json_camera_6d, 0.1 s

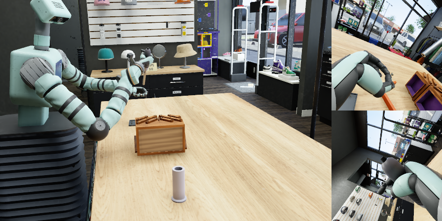R -101 -284 1528, -23 -71 66, 96 -5 29, 0, tips 11 47 97, 17 25 96, 5 35 64. L -125 -74 1672, 28 48 -83, -96 13 -25, 0, tips 15 -33 90, 16 -44 91, 6 -36 59. Base. Camera 543, -3 -96 -27
{"right": {"position": [-0.101, -0.284, 1.528], "rotation": [0.173, -0.700, -0.693, 0.957, -0.045, 0.285], "gripper": 0.000, "thumb": [0.011, 0.047, 0.097], "index": [0.017, 0.025, 0.096], "middle": [0.005, 0.035, 0.064]}, "left": {"position": [-0.125, -0.074, 1.672], "rotation": [0.016, -0.868, -0.496, -0.960, 0.125, -0.251], "gripper": 0.000, "thumb": [0.015, -0.033, 0.090], "index": [0.016, -0.044, 0.091], "middle": [0.006, -0.036, 0.059]}, "base": [0.000, 0.000, 0.000]}

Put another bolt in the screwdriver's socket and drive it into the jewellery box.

{"right": {"position": [-0.101, -0.284, 1.528], "rotation": [0.173, -0.701, -0.692, 0.957, -0.045, 0.285], "gripper": 0.000, "thumb": [0.018, 0.059, 0.091], "index": [0.019, 0.017, 0.090], "middle": [0.005, 0.035, 0.061]}, "left": {"position": [-0.123, -0.076, 1.665], "rotation": [0.009, -0.899, -0.437, -0.952, 0.126, -0.279], "gripper": 0.000, "thumb": [0.015, -0.033, 0.089], "index": [0.016, -0.043, 0.092], "middle": [0.006, -0.036, 0.059]}, "base": [0.000, 0.000, 0.000]}
